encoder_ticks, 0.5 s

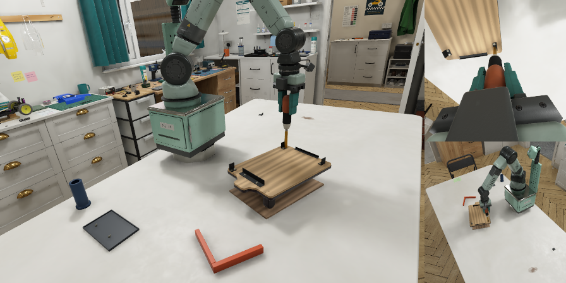R joints -35 28 -26 118 19 38 104, 400 69 231, 0 0 -100, -95 30 0, 34. Camera 717 -763 517, -57 71 -41, 80 59 -8
1646,2364,1749,3393,2269,2482,3229,34

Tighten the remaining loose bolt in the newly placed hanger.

1642,2357,1744,3393,2267,2488,3240,24
